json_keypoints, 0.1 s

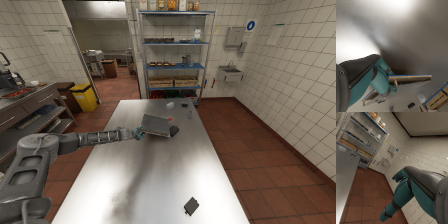R 555 -245 1106, 45 17 -88, 83 30 48, 96, tips 15 -12 123, 21 106 124, 4 106 126, -13 106 122. L 556 672 877, 95 31 -10, 11 -1 99, 14, tips 11 -24 124, 21 -50 126, 3 -55 129, -12 -57 121. Base. Head 43 35. Camera 223 60 1525, 59 56 -58, 69 -73 0
{"right": {"points": [501.8, -264.7, 1211.9, 507.5, -262.2, 1078.8, 603.2, -227.1, 1134.1], "thumb": [15.0, -12.1, 123.0], "index": [21.2, 105.6, 124.2], "middle": [4.1, 105.8, 125.6], "ring": [-12.6, 106.5, 121.6]}, "left": {"points": [442.6, 635.1, 889.5, 557.8, 672.2, 894.2, 554.1, 672.6, 860.7], "thumb": [10.9, -23.9, 123.6], "index": [21.3, -50.5, 125.7], "middle": [2.5, -54.8, 128.9], "ring": [-12.4, -57.0, 121.0]}, "base": [0.0, 0.0, 0.000], "head": [0.759, 0.616]}

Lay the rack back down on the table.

{"right": {"points": [502.8, -263.4, 1212.1, 508.7, -260.7, 1079.0, 604.4, -225.7, 1134.5], "thumb": [14.9, -12.3, 123.2], "index": [20.5, 106.2, 123.9], "middle": [4.3, 105.2, 125.6], "ring": [-12.4, 106.3, 121.7]}, "left": {"points": [464.8, 622.5, 890.3, 579.8, 657.9, 891.9, 578.3, 658.3, 872.0], "thumb": [18.5, -67.9, 103.6], "index": [17.6, -20.5, 108.7], "middle": [5.5, -32.9, 116.1], "ring": [-11.5, -52.6, 119.4]}, "base": [-8.3, 7.5, 0.012], "head": [0.758, 0.616]}
